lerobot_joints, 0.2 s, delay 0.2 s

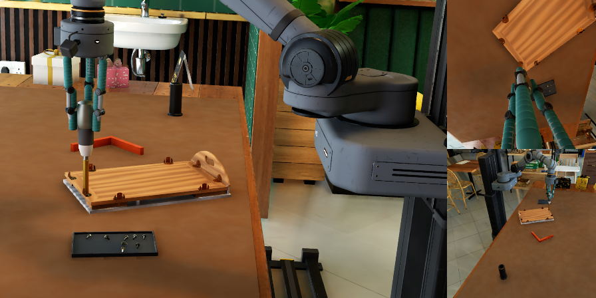R joints -39 67 49 61 -24 82 7, 603 -127 175, 2 -2 -100, -85 -53 0, 37. Torso joints 735. Base. Camera 337 1227 528, -1 -96 -28, -100 -1 6
{"j1.pos": -38.8, "j2.pos": 66.8, "j3.pos": 48.7, "j4.pos": 60.8, "j5.pos": -23.8, "j6.pos": 82.0, "j7.pos": 6.8, "grip.pos": 29, "t1.pos": 734.8, "forward.pos": 0.0, "left.pos": 0.0, "turn_left.pos": 0.0}

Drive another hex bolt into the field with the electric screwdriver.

{"j1.pos": -39.5, "j2.pos": 67.6, "j3.pos": 49.0, "j4.pos": 61.1, "j5.pos": -23.4, "j6.pos": 80.9, "j7.pos": 7.4, "grip.pos": 15, "t1.pos": 734.5, "forward.pos": 0.0, "left.pos": -0.1, "turn_left.pos": 0.0}
